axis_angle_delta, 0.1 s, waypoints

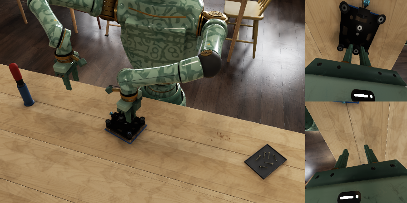R 477 -255 200, 0 1 -100, 100 1 0, 49. L 485 -1 84, 0 1 -100, -97 25 1, 21. Base. Camera 1168 294 917, -68 -20 -71, -30 95 2

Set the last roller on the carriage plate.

right position: 0.4 -6.4 3.1; rotation: -0.38 -0.11 -0.92 1.8; gripper: 5.5
left position: 0.1 -0.7 -2.8; rotation: -0.75 -0.64 -0.15 0.6; gripper: 1.6
base: 0.0 0.0 0.0
